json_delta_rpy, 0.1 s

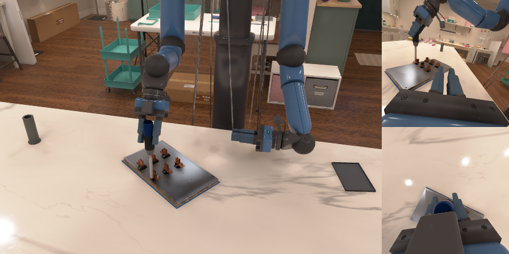R 563 -163 180, 52 1 -85, 0 -100 -1, 35. L 382 81 122, 1 -100 0, -100 -1 0, 14. Camera 1369 166 747, -83 -20 -52, -24 97 0

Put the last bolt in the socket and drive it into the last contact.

{"right": {"position": {"x": 1.1, "y": -1.3, "z": 0.1}, "grip": 0.00}}
